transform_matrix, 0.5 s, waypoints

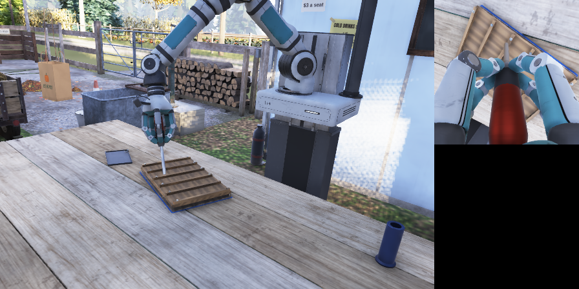R 564 -219 934, 19 37 -91, -64 -66 -40, 19, tips 0 -19 145, 17 -6 145, 10 14 145, -10 13 145, -16 -6 146. Base. Camera 1223 552 1293, -73 -59 -34, -64 77 5
matrix: 0.744 -0.640 0.194 0.564 -0.660 -0.655 0.368 -0.219 -0.108 -0.402 -0.909 0.934; gripper: 0.019; thumb: 0.000 -0.019 0.145; index: 0.017 -0.006 0.145; middle: 0.010 0.014 0.145; ring: -0.010 0.013 0.145; little: -0.016 -0.006 0.146
base: 0.000 0.000 0.000

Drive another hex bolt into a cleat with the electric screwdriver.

matrix: 0.462 -0.664 0.588 0.475 -0.878 -0.248 0.410 -0.326 -0.126 -0.705 -0.698 0.908; gripper: 0.004; thumb: 0.001 0.005 0.129; index: -0.014 0.003 0.121; middle: -0.005 -0.007 0.128; ring: 0.006 -0.013 0.123; little: 0.013 -0.002 0.125
